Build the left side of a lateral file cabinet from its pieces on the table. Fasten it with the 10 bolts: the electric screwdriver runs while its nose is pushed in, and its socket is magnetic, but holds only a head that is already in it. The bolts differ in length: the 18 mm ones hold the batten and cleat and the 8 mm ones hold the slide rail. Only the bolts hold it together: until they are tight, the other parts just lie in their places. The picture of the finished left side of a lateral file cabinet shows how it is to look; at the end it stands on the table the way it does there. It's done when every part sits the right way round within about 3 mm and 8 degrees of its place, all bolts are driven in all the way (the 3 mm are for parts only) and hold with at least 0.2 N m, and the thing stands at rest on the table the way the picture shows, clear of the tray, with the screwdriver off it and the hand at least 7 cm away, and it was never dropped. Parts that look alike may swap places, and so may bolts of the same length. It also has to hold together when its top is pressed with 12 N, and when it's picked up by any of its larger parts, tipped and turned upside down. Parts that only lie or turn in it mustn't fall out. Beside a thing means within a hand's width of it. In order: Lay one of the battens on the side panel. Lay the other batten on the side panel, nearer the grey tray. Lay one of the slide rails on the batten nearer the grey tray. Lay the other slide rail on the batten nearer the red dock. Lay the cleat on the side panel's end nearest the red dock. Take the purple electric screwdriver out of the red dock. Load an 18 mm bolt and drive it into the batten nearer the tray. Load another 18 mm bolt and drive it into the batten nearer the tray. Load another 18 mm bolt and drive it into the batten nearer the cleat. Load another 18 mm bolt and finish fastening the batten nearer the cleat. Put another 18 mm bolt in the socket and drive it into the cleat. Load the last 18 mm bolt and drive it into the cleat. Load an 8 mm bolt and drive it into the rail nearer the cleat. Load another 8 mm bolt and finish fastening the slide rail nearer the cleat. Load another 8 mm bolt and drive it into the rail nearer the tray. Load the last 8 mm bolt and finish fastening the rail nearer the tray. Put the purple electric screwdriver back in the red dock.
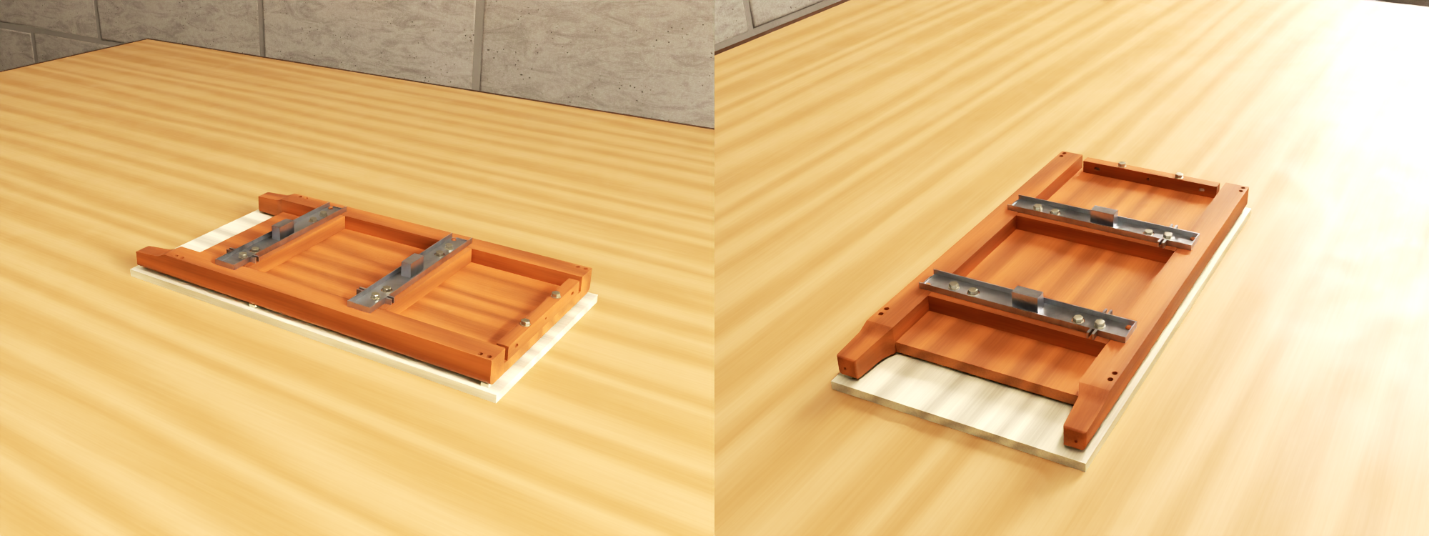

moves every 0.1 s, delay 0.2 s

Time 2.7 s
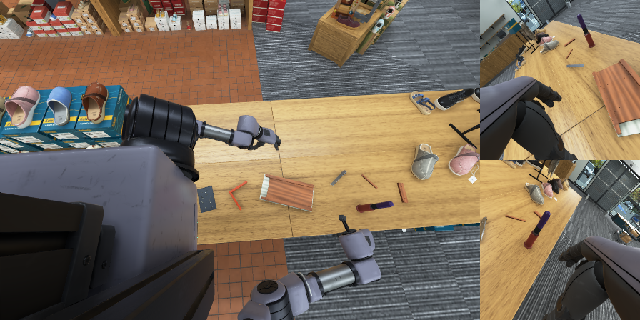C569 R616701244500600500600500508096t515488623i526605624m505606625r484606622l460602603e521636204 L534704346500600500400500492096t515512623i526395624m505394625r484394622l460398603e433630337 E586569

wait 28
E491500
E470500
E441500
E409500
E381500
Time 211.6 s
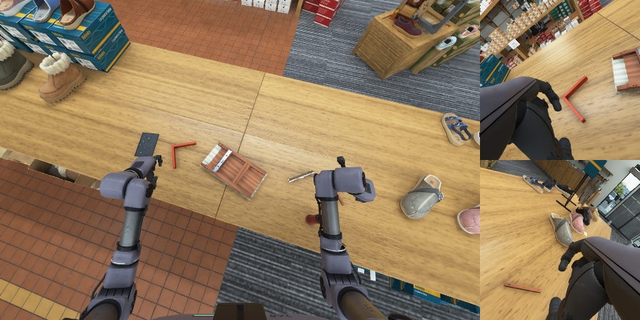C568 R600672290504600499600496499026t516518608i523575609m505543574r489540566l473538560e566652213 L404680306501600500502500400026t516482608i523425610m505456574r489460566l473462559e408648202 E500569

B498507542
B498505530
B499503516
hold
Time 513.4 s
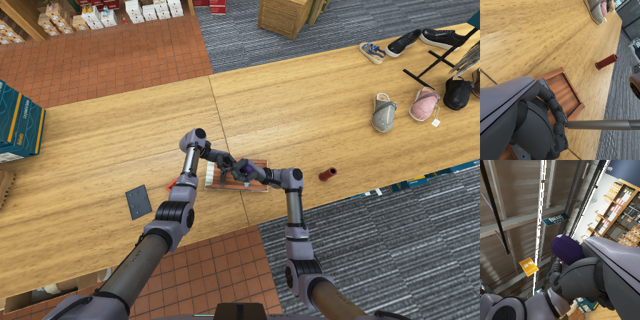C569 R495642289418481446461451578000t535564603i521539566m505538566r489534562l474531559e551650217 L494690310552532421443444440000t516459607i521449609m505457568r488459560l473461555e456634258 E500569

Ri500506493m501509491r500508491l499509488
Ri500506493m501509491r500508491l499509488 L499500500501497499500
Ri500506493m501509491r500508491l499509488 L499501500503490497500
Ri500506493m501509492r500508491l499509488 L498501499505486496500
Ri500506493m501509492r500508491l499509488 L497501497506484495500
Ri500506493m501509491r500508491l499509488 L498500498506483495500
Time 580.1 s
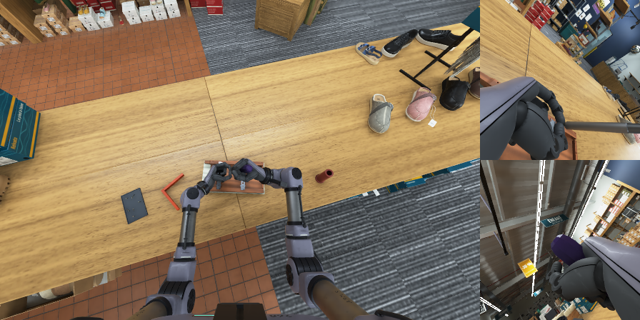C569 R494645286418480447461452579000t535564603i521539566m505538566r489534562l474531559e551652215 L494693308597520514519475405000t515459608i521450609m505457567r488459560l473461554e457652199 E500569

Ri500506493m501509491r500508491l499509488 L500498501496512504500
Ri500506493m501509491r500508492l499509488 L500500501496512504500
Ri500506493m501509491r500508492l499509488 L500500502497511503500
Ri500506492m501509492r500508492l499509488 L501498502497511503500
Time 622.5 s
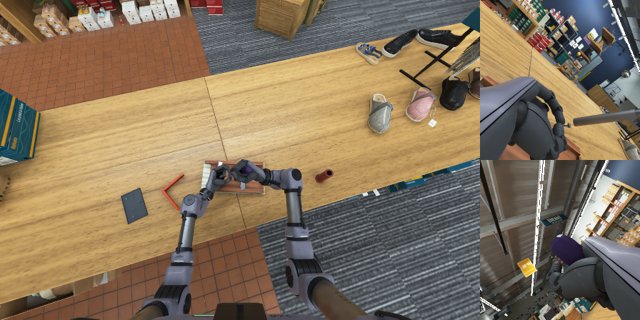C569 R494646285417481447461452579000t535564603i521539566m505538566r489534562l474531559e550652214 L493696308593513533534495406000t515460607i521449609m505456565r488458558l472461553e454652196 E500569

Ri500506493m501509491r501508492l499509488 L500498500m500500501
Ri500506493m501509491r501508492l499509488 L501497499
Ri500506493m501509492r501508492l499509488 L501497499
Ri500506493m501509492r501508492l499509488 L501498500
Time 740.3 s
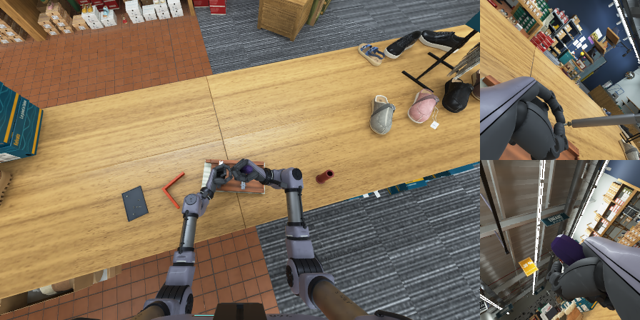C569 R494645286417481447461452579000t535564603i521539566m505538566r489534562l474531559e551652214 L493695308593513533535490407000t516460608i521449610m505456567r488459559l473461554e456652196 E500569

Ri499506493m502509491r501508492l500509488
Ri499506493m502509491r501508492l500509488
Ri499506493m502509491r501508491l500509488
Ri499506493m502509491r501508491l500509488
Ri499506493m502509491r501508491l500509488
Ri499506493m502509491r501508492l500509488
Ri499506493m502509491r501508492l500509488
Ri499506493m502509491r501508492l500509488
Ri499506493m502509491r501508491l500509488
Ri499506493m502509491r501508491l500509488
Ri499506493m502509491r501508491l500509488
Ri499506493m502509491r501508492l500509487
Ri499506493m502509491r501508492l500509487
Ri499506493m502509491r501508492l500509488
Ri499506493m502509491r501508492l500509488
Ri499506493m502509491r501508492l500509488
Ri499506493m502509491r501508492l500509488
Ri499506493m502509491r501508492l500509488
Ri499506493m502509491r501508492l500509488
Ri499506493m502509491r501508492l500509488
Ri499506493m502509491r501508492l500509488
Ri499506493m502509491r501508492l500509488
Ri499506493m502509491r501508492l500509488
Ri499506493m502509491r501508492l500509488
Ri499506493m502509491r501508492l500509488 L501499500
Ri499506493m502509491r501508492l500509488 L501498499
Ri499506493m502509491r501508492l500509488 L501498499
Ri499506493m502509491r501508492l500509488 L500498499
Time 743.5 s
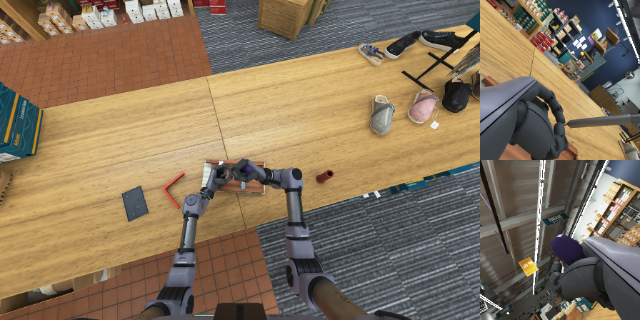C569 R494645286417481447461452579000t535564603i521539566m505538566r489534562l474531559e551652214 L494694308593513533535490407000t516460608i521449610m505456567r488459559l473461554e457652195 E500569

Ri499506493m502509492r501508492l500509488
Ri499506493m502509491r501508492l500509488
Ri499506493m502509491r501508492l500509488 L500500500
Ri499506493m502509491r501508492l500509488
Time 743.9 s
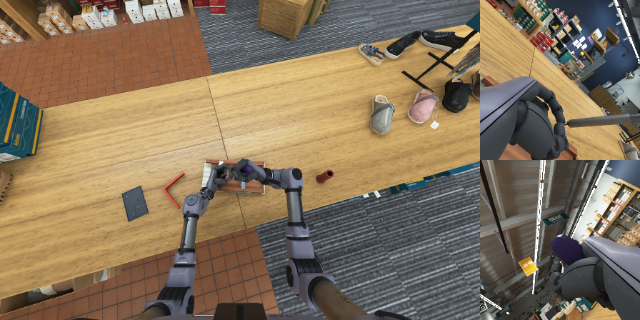C569 R494645286417481447461452578000t535564603i521539566m505538566r489534562l474531559e551652214 L494694308593512533535490407000t516460608i521449610m505456567r488459559l473461554e457652195 E500569

Ri499506493m502509491r501508492l500509488
Ri499506493m502509491r501508492l500509488
Ri499506493m502509491r501508492l500509488
Ri499506493m502509491r501508492l500509488
Ri499506493m502509491r501508492l500509488
Ri499506493m502509492r501508492l500509488 Lt501497499
Ri499506493m502509492r501508492l500509488
Ri499506493m502509491r501508492l500509488
Ri499506493m502509491r501508492l500509488
Ri499506493m502509491r501508492l500509488
Ri499506493m502509491r501508492l500509488
Ri499506493m502509491r501508492l500509488
Ri499506493m502509491r501508492l500509488
Ri499507493m502509492r501508492l500509488
Ri499507493m502509492r501508492l500509488
Ri499506493m502509491r501508492l500509488
Ri499506493m502509491r501508492l500509488
Ri499506493m502509491r501508492l500509488
Ri499506493m502509491r501508492l500509488
Ri499506493m502509491r501508492l500509488
Ri499506493m502509491r501508492l500509488
Ri499506493m502509491r501508492l500509488
Ri499506493m502509492r501508492l500509488
Ri499506493m502509492r501508492l500509488
Ri499506493m502509491r501508492l500509489
Ri499506493m502509491r501508492l500509489
Ri499506493m502509491r501508492l500509488
Ri499506493m502509491r501508492l500509488
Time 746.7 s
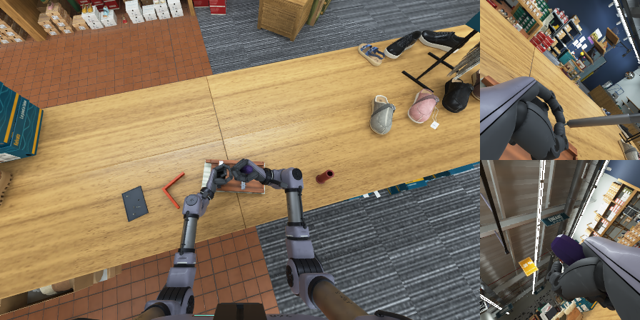C569 R494645286417481447461452579000t535564603i521539566m505538566r489534562l474531559e551652214 L494694308593513533535490407000t516460608i521449610m505456567r488459559l473461554e457652195 E500569

Ri499506493m502509491r501508491l500509488
Ri499506493m502509491r501508491l500509488
Ri499506493m502509491r501508492l500509488
Ri499506493m502509491r501508492l500509488
Ri499506493m502509491r501508492l500509488
Ri499506493m502509491r501508492l500509488
Ri499506493m502509491r501508492l500509488
Ri499506493m502509491r501508492l500509488
Ri499506493m502509491r501508491l500509488
Ri499506493m502509491r501508491l500509488
Ri499506493m502509491r501508491l500509488
Ri499506493m502509491r501508492l500509488
Ri499506493m502509491r501508492l500509488 Li500505496
Ri499506493m502509491r501508492l500509488 L500501500
Ri499506493m502509491r501508492l500509488 L500501501500501501500
Ri499506493m502509491r501508492l500509488 L500499501500503501500
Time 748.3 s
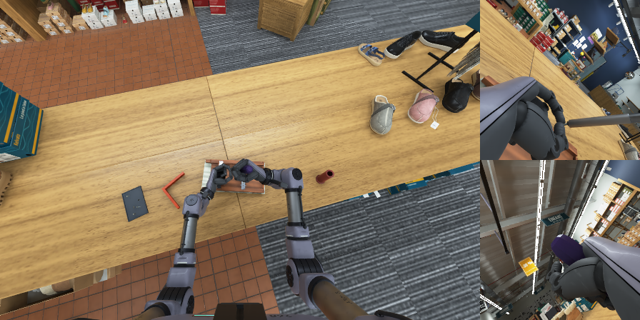C569 R494645286417481447461452579000t535564603i521539566m505538566r489534562l474531559e551652214 L494694308593513533535490407000t516460608i521449610m505456567r488459559l473461554e457652195 E500569

Ri499506493m502509491r501508492l500509488 L500498500499504501500
Ri499506493m502509491r501508492l500509488 L499499500498505502500
Ri499506493m502509491r501508491l500509488 L499501501498506502500
Ri499506493m502509491r501508491l500509488 L499500501498506502500
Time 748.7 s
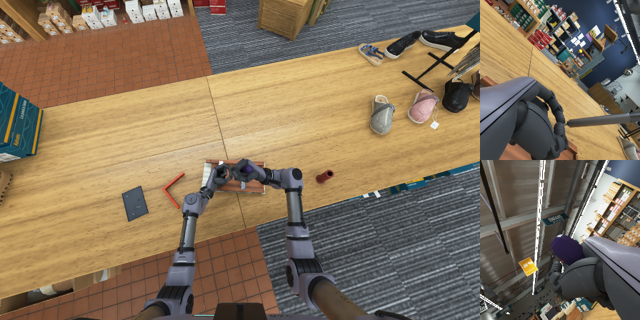C569 R494645286417481447461452579000t535564603i521539566m505538566r489534562l474531559e551652214 L494694308594514530532490406000t516460608i521449610m505456567r488459559l473461554e456652196 E500569

Ri499506493m502509491r501508491l500509488 L500498501498505502500
Ri499506493m502509491r501508492l500509488 L501499501498505502500
Ri499506493m502509491r501508492l500509488 L501500501498506501500
Ri499506493m502509491r501508492l500509488 L500499501499506501500
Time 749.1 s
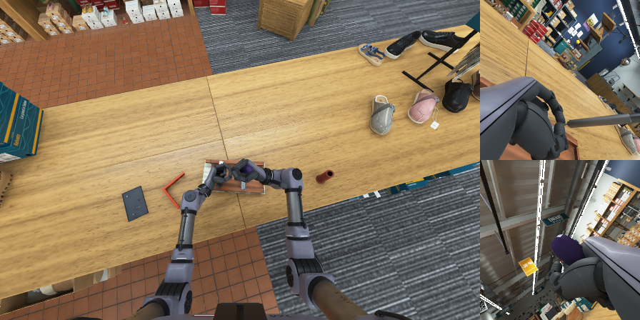C569 R494645286417481447461452579000t535564603i521539566m505538566r489534562l474531559e551652214 L494694308596518522524488404000t516460608i521449610m505456567r488459559l473461554e455653198 E500569

Ri499506493m502509491r501508492l500509488 L500499501499505502500
Ri499506493m502509491r501508492l500509488 L500500501498505502500
Ri499506493m502509491r501508492l500509488 L500501501498506501500
Ri499506493m502509491r501508492l500509488 L499500500498506502500
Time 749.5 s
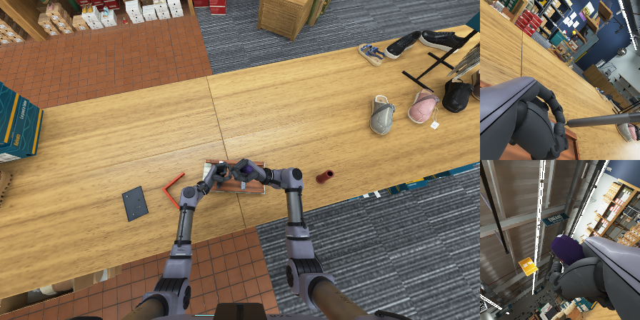C569 R494645286417481447461452579000t535564603i521539566m505538566r489534562l474531559e551652214 L494694308597520513516486402000t516460608i521449610m505456567r488459559l473461554e454653201 E500569

Ri499506493m502509491r501508492l500509488 L499499500498506502500
Ri499506493m502509491r501508491l500509488 L500499500498506502500
Ri499506493m502509491r501508491l500509488 L500500501499505501500
Ri499506493m502509491r501508491l500509488 L501499501499505501500
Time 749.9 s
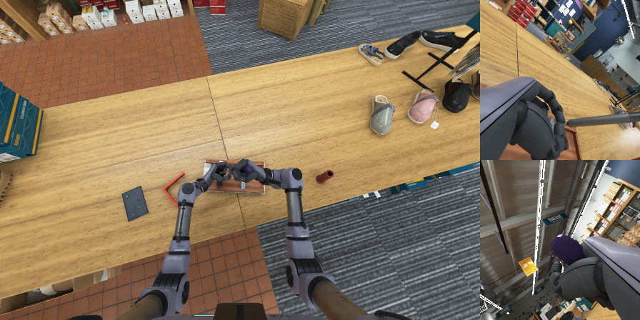C569 R494645286417481447461452579000t535564603i521539566m505538566r489534562l474531559e551652214 L494694307597523504508483402000t516460608i521449610m505456567r488459559l473461554e452653204 E500569

Ri499506493m502509492r501508492l500509488 L501498500498506502500
Ri499506493m502509492r501508492l500509488 L500499501498506502500
Ri499506493m502509491r501508492l500509488 L500500502498505502500
Ri499506493m502509491r501508492l500509488 L500499501498505502500
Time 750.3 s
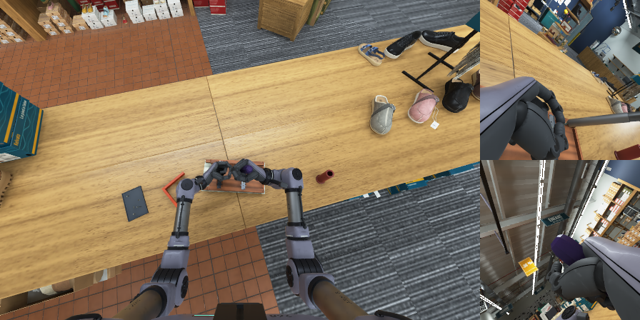C569 R494645286417481447461452579000t535564603i521539566m505538566r489534562l474531559e551652214 L494694307597525496500481402000t516460608i521449610m505456567r488459559l473461554e451653207 E500569

Ri499506493m502509491r501508492l500509488 L501498500498506502500
Ri499506493m502509491r501508492l500509488 L500499501499506501500t501498499
Ri499506493m502509491r501508492l500509488 L500501501499506501500
Ri499506493m502509491r501508491l500509488 L500500501498505502500
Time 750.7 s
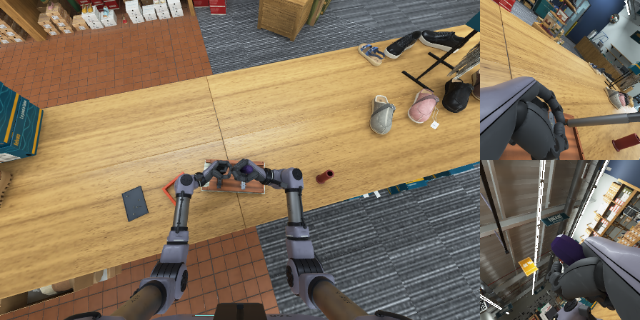C569 R494645286417481447461452579000t535564603i521539566m505538566r489534562l474531559e551652214 L494694307595527487493478403000t516460608i521449610m505456567r488459559l473461554e450653211 E500569

Ri499506493m502509491r501508491l500509488 L500498500498505502500
Ri499506493m502509491r501508491l500509488 L500499501498506501500
Ri499506493m502509491r501508492l500509488 L499501502498506501500
Ri499506493m502509491r501508492l500509488 L500500501498506502500t500497500
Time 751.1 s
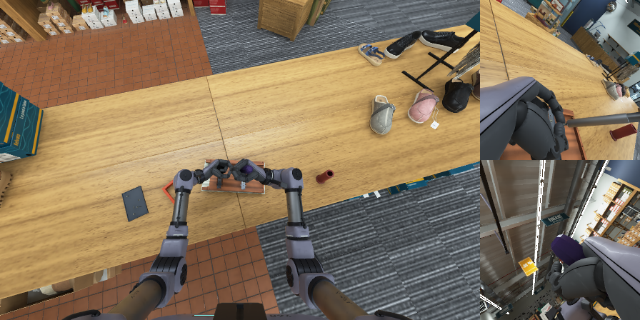C569 R494645286417481447461452579000t535564603i521539566m505538566r489534562l474531559e551652214 L494693307593529479486475404000t516460608i521449609m505456567r488459559l473461554e450652215 E500569

Ri499506493m502509491r501508492l500509488 L501499500499506502500
Ri499506493m502509491r501508492l500509488 L501500500499505502500
Ri499506493m502509491r501508492l500509488 L500501501498505502500
Ri499506493m502509491r501508492l500509488 L500500501498506502500
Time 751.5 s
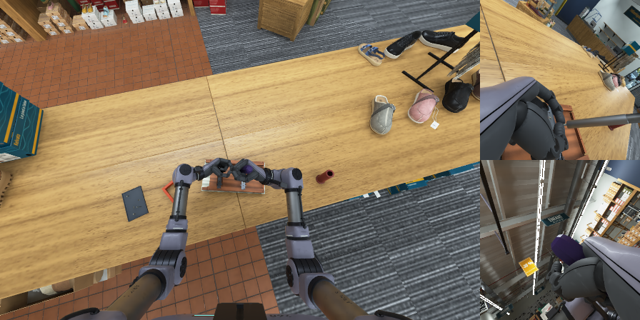C569 R494645286417481447461452579000t535564603i521539566m505538566r489534562l474531559e551652214 L494693307590530470478473406000t516460608i521449609m505456567r488459559l473461554e449651220 E500569

Ri499506493m502509491r501508492l500509488 L500499501498506502500
Ri499506493m502509491r501508491l500509488 L500499501498505502500
Ri499506493m502509491r501508491l500509488 L501501500499505501500t501498499
Ri499506493m502509491r501508492l500509488 L501500500499506501500
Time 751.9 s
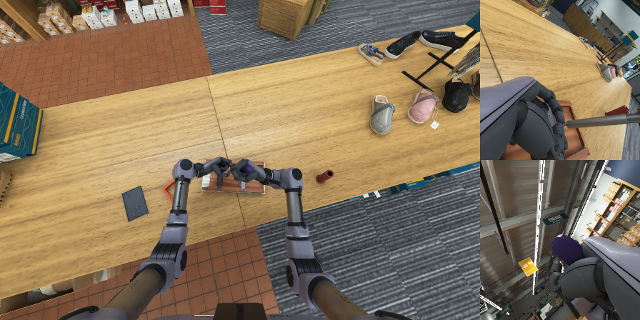C569 R494645286417481447461452579000t535564603i521539566m505538566r489534562l474531559e551652214 L494693307587532461471469409000t515459608i521449609m505456567r488459559l473461554e449650225 E500569

Ri499506493m502509491r501508492l500509488 L500499500498506502500
Ri499506493m502509491r501508492l500509488 L500500501498505502500
Ri499506493m502509491r501508492l500509488 L500501501498506502500
Ri499506493m502509491r501508492l500509488 L501500501498506502500
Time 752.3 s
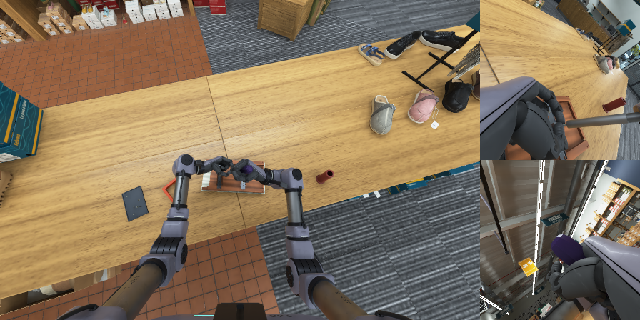C569 R494645286417481447461452579000t535564603i521539566m505538566r489534562l474531559e551652214 L494693307583532454465466413000t515459608i521449609m505456567r488459559l473461554e449649229 E500569

Ri499506493m502509491r501508492l500509488 L501498501499505501500
Ri499506493m502509491r501508491l500509488 L500499501499505501500
Ri499506493m502509491r501508491l500509488 L500501501498506502500
Ri499506493m502509491r501508491l500509488 L500500501498506502500
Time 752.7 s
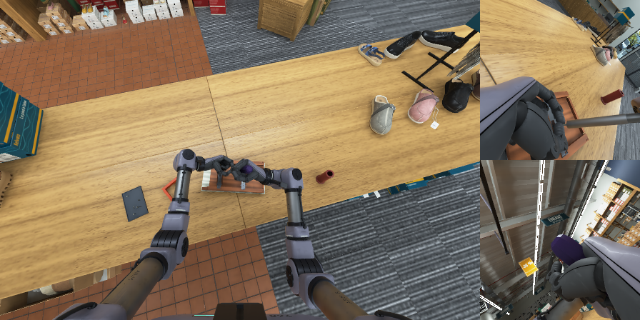C569 R494645286417481447461452579000t535564603i521539566m505538566r489534562l474531559e551652214 L494693307578533447458463417000t515460608i521449609m505456567r488459559l473461554e450647234 E500569

Ri499506493m502509491r501508492l500509488 L501498501498505502500
Ri499506493m502509491r501508492l500509488 L500500501498505502500
Ri499506493m502509491r501508492l500509488 L500501501499506502500
Ri499506493m502509492r501508492l500509488 L500500501499506502500
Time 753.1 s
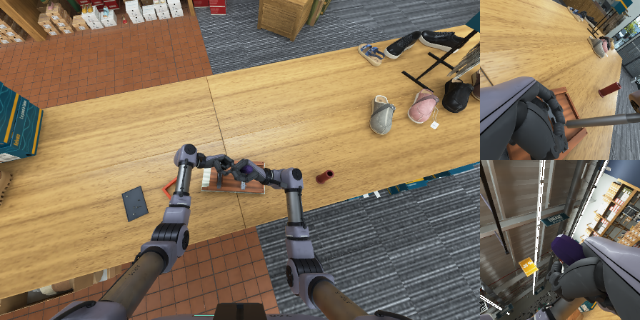C569 R494645286417481447461452579000t535564603i521539566m505538566r489534562l474531559e551652214 L494693307572533439453460422000t515460608i521449609m505456567r488459559l473461554e451645239 E500569

Ri499506493m502509492r501508492l500509487 L501498500498506501500
Ri499506493m502509491r501508492l500509487 L501500500498506501500
Ri499506493m502509491r501508492l500509487 L500501501498505502500
Ri499506493m502509491r501508492l500509488 L500499501499505502500
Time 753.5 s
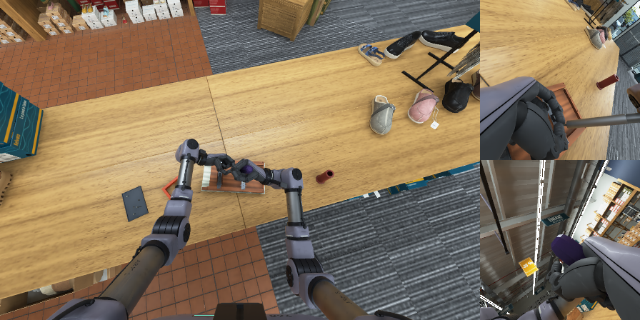C569 R494645286417481447461452579000t535564603i521539566m505538566r489534562l474531559e551652214 L494693306566533433447457427000t515460608i521449609m505456567r488459559l473461554e452642244 E500569

Ri499506493m502509491r501508492l500509488 L500498500499505502500
Ri499506493m502509491r501508492l500509488 L500500500
Ri499506493m502509492r501508492l500509488 L500502501
Ri499506493m502509492r501508492l500509488 L499504501500501500500
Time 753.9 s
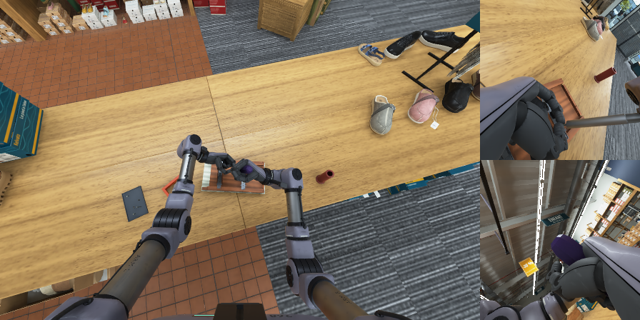C569 R494645286417481447461452579000t535564603i521539566m505538566r489534562l474531559e551652214 L493693306560533427443454432000t515460608i521449609m505456567r488459559l473461554e453639249 E500569

Ri499506493m502509492r501508491l500509488 L498504502
Ri499506493m502509491r501508491l500509488 L498502502500500500500
Ri499506493m502509491r501508492l500509488 L499501500
Ri499506493m502509491r501508492l500509488
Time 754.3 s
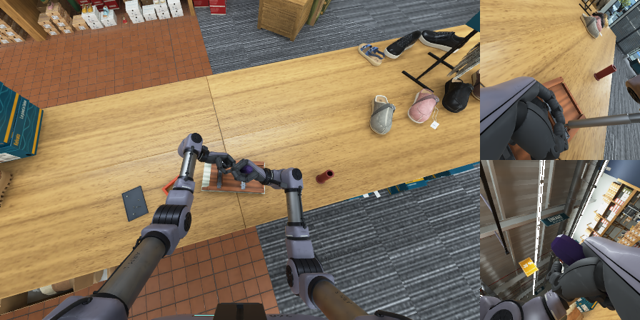C568 R491645291417480447461452579000t535564603i521539566m505538566r489534562l474531559e548651220 L490693312558533426442453433000t516460608i521449609m505456567r488459559l473461554e450637257 E500569

Ri499506493m502509491r501508492l500509488
Ri499506493m502509491r501508492l500509488
Ri499506493m502509492r501508492l500509488
Ri499506493m502509492r501508492l500509488
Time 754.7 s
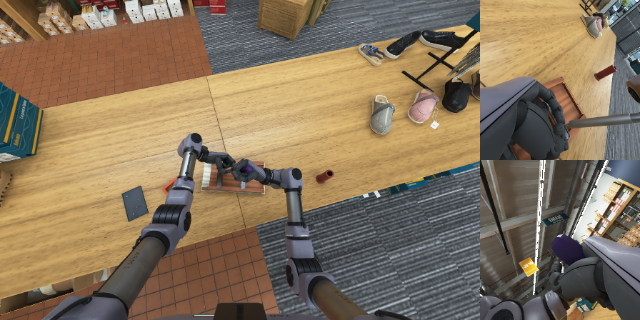C569 R494645286417480447461452579000t535564603i521539566m505538566r489534562l474531559e551652214 L493694307559533426442453433000t516460608i521449609m505456567r488459559l473461554e453638252 E500569

Ri499506493m502509492r501508492l500509488
Ri499506493m502509491r501508492l500509488
Ri499506493m502509491r501508492l500509488
Ri499506493m502509491r501508492l500509488
Ri499506493m502509491r501508492l500509488
Ri499506493m502509491r501508492l500509488
Ri499506493m502509492r501508492l500509488
Ri499506493m502509492r501508492l500509488
Ri499506493m502509492r501508492l500509488
Ri499506493m502509491r501508492l500509488
Ri499506493m502509491r501508492l500509488
Ri499506493m502509491r501508492l500509488
Ri499506493m502509491r501508492l500509488
Ri499506493m502509491r501508492l500509488
Ri499507493m502509491r501508492l500509488
Ri499507493m502509492r501508492l500509488
Ri499506493m502509492r501508492l500509488 Lt501497499
Ri499506493m502509492r501508492l500509488
Ri499506493m502509491r501508492l500509488
Ri499506493m502509491r501508492l500509488
Ri499506493m502509491r501508492l500509488
Ri499506493m502509491r501508492l500509488
Ri499507493m502509491r501508492l500509488
Ri499507493m502509491r501508492l500509488
Ri499506493m502509492r501508492l500509488
Ri499506493m502509492r501508492l500509488
Ri499506493m502509492r501508492l500509488
Ri499506493m502509491r501508492l500509488
Ri499506493m502509491r501508492l500509488
Ri499506493m502509491r501508492l500510488
Ri499507493m502509491r501508492l500510488
Ri499507493m502509491r501508492l500510489
Ri499506493m502509491r501508492l500510489
Ri499506493m502509491r501508492l500509488
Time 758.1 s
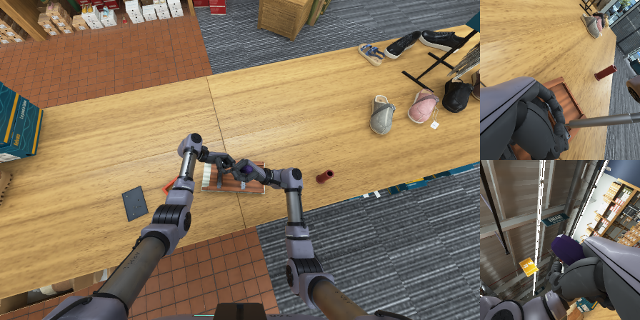C569 R494645286417480447461452579000t535564603i521539566m505538566r489534562l474531559e551652214 L493694307559533426442453433000t516460608i521449609m505456567r488459559l473461554e453638252 E500569

Ri499506493m502509491r501508492l500509488
Ri499506493m502509491r501508492l500509488
Ri499506493m502509491r501508492l500509488
Ri499506493m502509491r501508492l500509488
Ri499506493m502509491r501508492l500509488
Ri499506493m502509492r501508492l500509488
Ri499506493m502509492r501508492l500509488
Ri499506493m502509491r501508491l500509488
Ri499506493m502509491r501508491l500509488
Ri499506493m502509491r501508491l500509488
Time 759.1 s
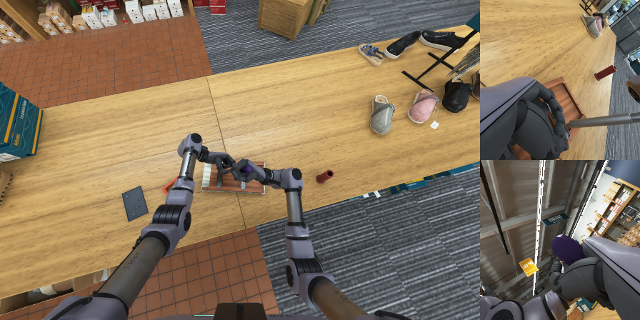C569 R494645286417480447461452579000t535564603i521539566m505538566r489534562l474531559e551652214 L493694307559533426442453433000t516460608i521449609m505456567r488459559l473461554e453638252 E500569

Ri499506493m502509491r501508492l500509488
Ri499506493m502509491r501508492l500509488
Ri499506493m502509491r501508492l500509488
Ri499506493m502509491r501508492l500509488
Ri499506493m502509491r501508491l500509488
Ri499506493m502509491r501508491l500509488
Ri499506493m502509491r501508491l500509488
Ri499506493m502509491r501508492l500509488
Ri499506493m502509491r501508492l500509488
Ri499506493m502509491r501508492l500509488
Ri499506493m502509491r501508492l500509488
Ri499506493m502509491r501508491l500509488
Ri499506493m502509491r501508491l500509488
Ri499506493m502509491r501508491l500509487
Ri499506493m502509491r501508492l500509487
Ri499506493m502509491r501508492l500509488
Ri499506493m502509491r501508492l500509488
Ri499506493m502509491r501508492l500509488 Lt501498499i500503498
Ri499506493m502509491r501508492l500509488 Lt500499500i500501500
Ri499506493m502509491r501508492l500509488 Lt500501500i500499500
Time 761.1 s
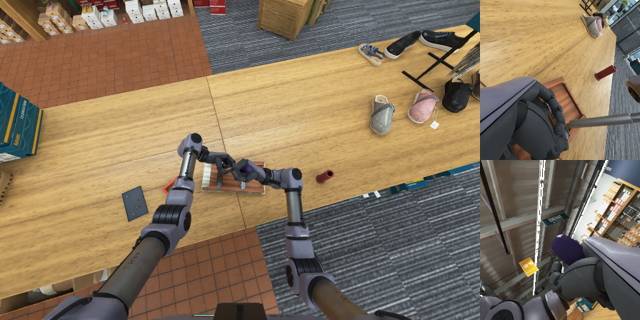C569 R494645286417480447461452579000t535564603i521539566m505538566r489534562l474531559e551652214 L493694307559533426442453433000t516460608i521449609m505456567r488459559l473461554e453638252 E500569

Ri499506493m502509492r501508492l500509488
Ri499506493m502509492r501508492l500509488 Lt500502500i500498500
Ri499506493m502509492r501508492l500509488 Lt500502500
Ri499506493m502509491r501508492l500509488 Lt500505500i500495500
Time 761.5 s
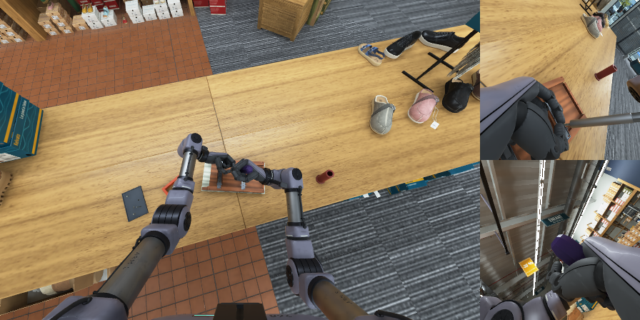C569 R494645286417480447461452579000t535564603i521539566m505538566r489534562l474531559e551652214 L493695307559533426442453433000t516461608i521448609m505456567r488459559l473461554e453638252 E500569

Ri499506493m502509491r501508492l500509488 Lt500505500i501493500m500500503r500501503l500501502
Ri499506493m502509491r501508492l500509488 Lt500503500m500500505r500501505l500501503
Ri499506493m502509491r501508492l500509488 Lm500500505r500501505l500501504
Ri499506493m502509491r501508492l500509488 Lm500500504r500500504
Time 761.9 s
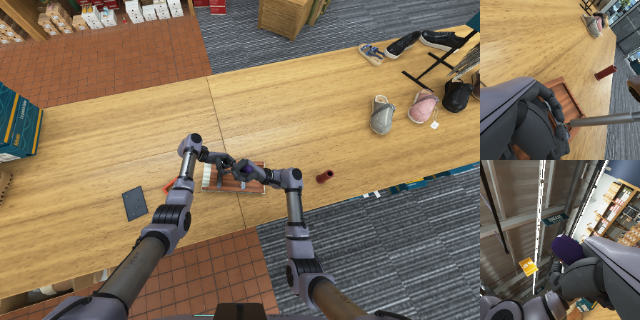C569 R494645286417481447461452579000t535564603i521539566m505538566r489534562l474531559e551652214 L493695307559533426442453433000t516465608i522444609m505456568r489459560l473462555e453638252 E500569

Ri499506493m502509491r501508492l500509488 Ll500500502
R503500499500500499500i499506493m502509491r501508492l500509488
R512502496499500498500i499506493m502509492r501508492l500509488
R522505496496501495500i499506493m502509492r501508492l500509488
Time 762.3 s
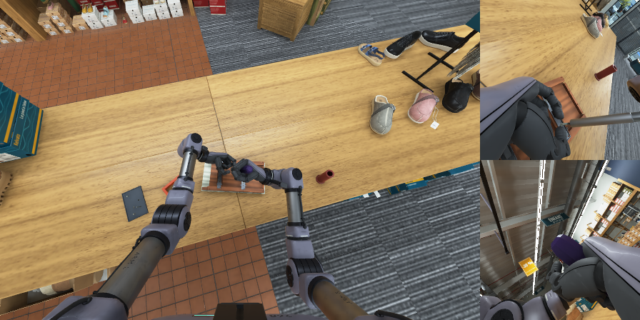C569 R494645286417481447461452579000t535564603i521539566m505538566r489534562l474531559e551652214 L493695307559533426442453433003t516466608i522440610m505456573r489460565l473463559e453638252 E500569

R528510502493501491500i499506493m502509492r501508492l500509488
R530514509491501489500i499506493m502509491r501508492l500509488 L501501499500501501500t500501500
R529516513490502489500i499506493m502509491r501508492l500509488 L502501498500503503500
R528518514489502488500i499506493m502509491r501508492l500509488 L504501495499506506500
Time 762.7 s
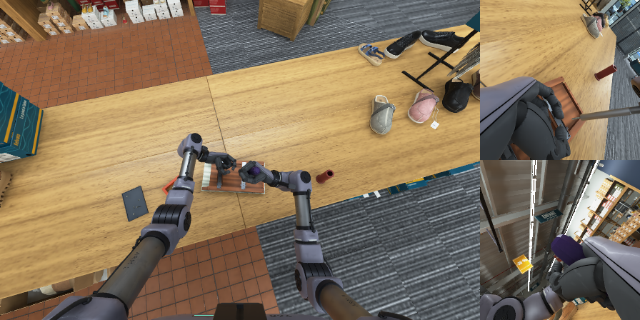C568 R499647291415484449459460582000t535564603i521539566m505538566r489534562l474531559e556652217 L490694312559533426442453433003t516466608i522440610m505456574r489460566l473462559e450637257 E500569

R526521513490502488500i499506493m502509491r501508492l500509488 L506502492499509509500
R522521512492501491500i499506493m502509491r501508492l500509488 L507503490500511510500
R514517509495501495500i499506493m502509491r501508492l500509488 L507503489500511511500
R506511505498500497500i499506493m502509491r501508492l500509488 L506503489500510510500
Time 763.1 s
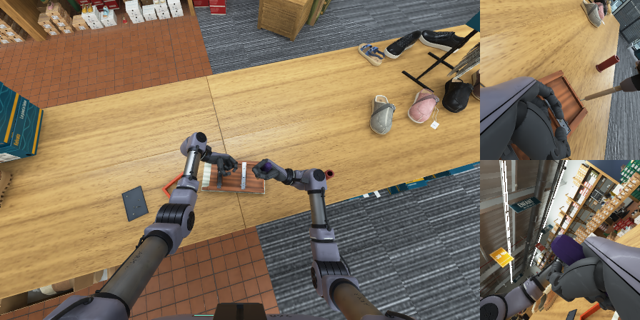C568 R512656296412490454456481588000t535564603i521539566m505538566r489534562l474531559e568651218 L491695310550537421441448439003t516467608i522440610m505456574r489460566l473462559e454636258 E500569

R501506502i499506493m502509492r501508492l500509488 L504503493501507507500
R500503501i499506493m502509492r501508492l500509488 L502502496501505505500
Ri499506493m502509492r501508492l500509488
Ri499506493m502509491r501508492l500509488 L501500499
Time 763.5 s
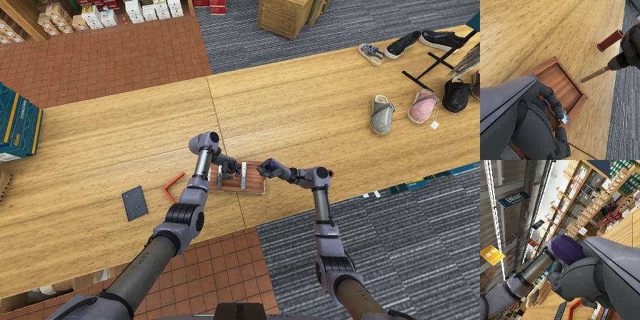C568 R515661299411492454455488589000t535564603i521539566m505538566r489534562l474531559e570650221 L493696305533543416441440446004t516467608i522440610m505456574r489460566l473462559e460635258 E500569

R499500500i499506493m502509491r501508492l500509488 L501500500500501500500
Ri499506493m502509491r501508492l500509488
Ri499506493m502509491r501508492l500509488
Ri499506493m502509491r501508492l500509488
